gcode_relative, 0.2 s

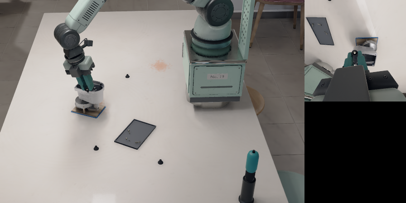R 476 138 152, -22 -11 -97, 93 -32 -17, 18. Camera 282 1589 1091, -3 -82 -57, -100 4 -1

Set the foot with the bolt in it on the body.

G91 G1 X24.9 Y-25.6 Z11.6 A3.5 B-6.4 C9.2 S12.9
